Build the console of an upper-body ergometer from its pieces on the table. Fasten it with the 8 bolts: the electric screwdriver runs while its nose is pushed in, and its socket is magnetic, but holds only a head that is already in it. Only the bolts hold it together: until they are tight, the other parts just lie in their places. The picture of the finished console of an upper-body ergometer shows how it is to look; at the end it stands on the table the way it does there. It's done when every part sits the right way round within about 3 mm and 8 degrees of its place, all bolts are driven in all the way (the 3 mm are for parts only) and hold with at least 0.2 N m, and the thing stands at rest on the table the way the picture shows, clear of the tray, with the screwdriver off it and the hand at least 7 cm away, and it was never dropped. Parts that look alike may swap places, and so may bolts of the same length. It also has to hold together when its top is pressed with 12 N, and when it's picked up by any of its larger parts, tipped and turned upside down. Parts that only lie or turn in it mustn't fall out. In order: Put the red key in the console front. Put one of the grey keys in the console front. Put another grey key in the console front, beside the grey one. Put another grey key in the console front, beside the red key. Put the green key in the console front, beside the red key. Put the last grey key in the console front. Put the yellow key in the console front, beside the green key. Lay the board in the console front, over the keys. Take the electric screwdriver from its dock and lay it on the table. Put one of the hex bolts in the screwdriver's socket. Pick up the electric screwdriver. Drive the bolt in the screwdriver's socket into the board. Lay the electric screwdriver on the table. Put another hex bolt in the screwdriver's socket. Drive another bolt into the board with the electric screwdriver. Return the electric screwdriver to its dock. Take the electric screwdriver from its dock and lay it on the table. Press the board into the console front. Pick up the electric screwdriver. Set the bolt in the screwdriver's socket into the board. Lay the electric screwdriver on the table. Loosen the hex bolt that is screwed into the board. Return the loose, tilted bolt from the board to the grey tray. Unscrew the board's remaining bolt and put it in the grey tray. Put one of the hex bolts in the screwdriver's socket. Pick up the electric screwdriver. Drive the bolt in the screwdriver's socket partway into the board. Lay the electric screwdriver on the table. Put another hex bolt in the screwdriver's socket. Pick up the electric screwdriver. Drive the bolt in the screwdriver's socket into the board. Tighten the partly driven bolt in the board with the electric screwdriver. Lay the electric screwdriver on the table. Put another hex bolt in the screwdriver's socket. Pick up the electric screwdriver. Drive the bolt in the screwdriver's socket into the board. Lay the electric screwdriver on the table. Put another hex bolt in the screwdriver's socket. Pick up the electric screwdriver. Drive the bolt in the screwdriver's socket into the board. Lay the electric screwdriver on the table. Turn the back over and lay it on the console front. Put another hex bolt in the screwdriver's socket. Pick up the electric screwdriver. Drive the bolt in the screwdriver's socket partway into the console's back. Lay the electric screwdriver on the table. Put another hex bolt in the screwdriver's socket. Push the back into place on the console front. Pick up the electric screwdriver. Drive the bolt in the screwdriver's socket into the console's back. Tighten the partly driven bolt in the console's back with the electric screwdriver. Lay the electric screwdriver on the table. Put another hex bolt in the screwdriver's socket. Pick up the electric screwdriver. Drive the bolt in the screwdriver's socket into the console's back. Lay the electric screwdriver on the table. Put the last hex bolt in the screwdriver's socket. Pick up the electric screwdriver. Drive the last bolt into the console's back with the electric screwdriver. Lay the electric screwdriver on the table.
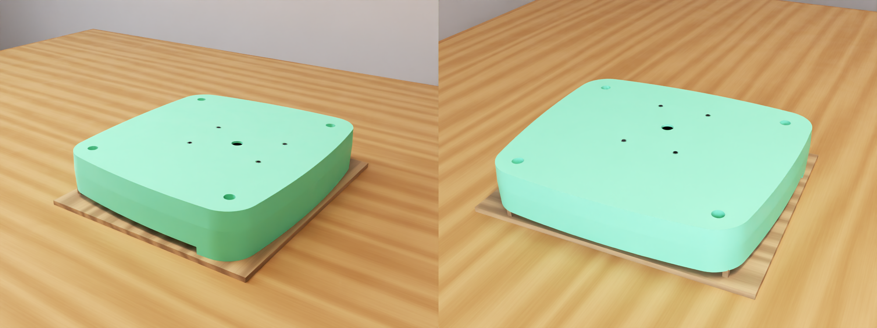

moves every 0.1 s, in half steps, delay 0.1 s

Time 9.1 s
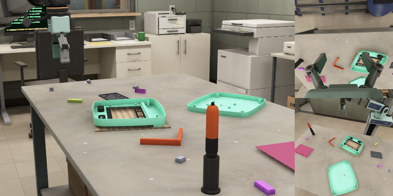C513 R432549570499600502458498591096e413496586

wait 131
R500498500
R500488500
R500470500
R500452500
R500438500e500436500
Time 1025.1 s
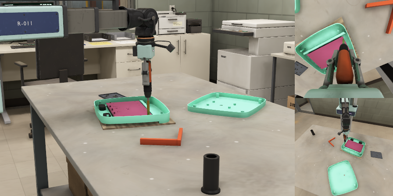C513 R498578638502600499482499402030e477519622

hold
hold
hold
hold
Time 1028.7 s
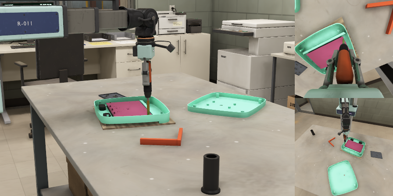C513 R498578638502600499484499401030e478519623

hold
R504504500
hold
hold
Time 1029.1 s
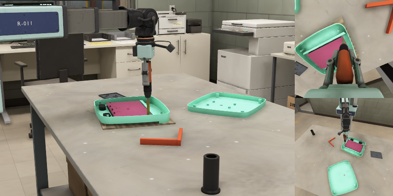C513 R498578639502600499482499402030e477519622

hold
hold
hold
hold
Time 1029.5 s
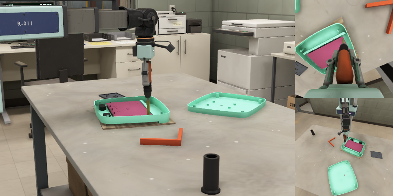C513 R498578638503600499482499402030e477519622

hold
hold
hold
hold
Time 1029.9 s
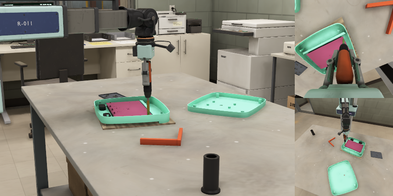C513 R498578638503600499483499401030e477519622

hold
hold
hold
hold
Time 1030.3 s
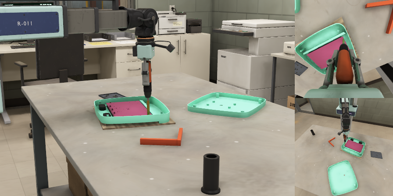C513 R498578638503600499482499402030e477519622

hold
hold
hold
hold
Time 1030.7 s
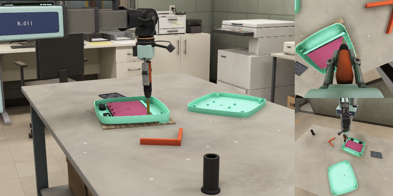C513 R498578638503600499482499402030e477519622

hold
hold
hold
hold
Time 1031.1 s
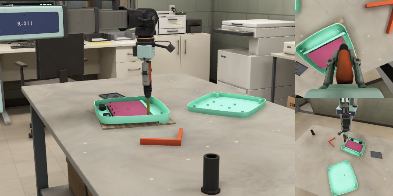C513 R498578638502600499482499402030e477519622

hold
hold
hold
hold
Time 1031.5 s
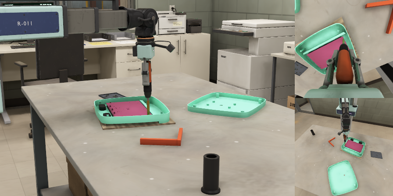C513 R498578639503600499482499402030e477519622

hold
hold
R504506500
hold
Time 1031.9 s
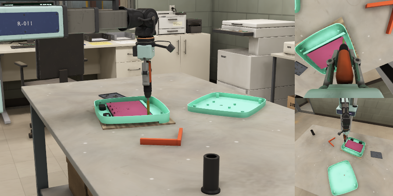C513 R498578639503600499483499401029e477519622

hold
hold
hold
hold
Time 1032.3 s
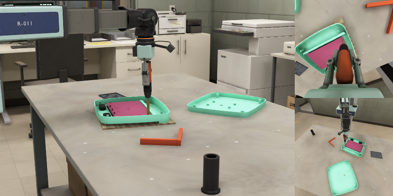C513 R498578639502600499482499402030e478519622

hold
hold
hold
hold
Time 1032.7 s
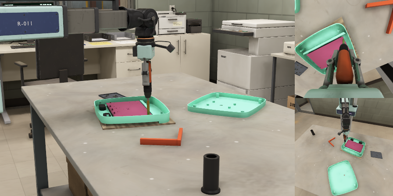C513 R498579638503600499482500402030e477519622

hold
R505504502
hold
hold
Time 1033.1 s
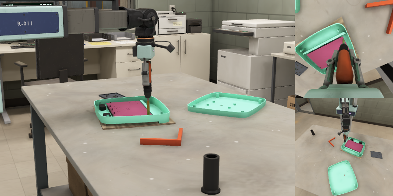C513 R498579638503600499482499402030e477519622

hold
hold
hold
hold
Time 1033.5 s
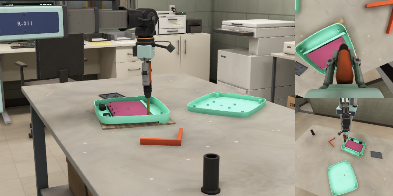C513 R498578639503600499482499402030e477519623

hold
hold
hold
hold
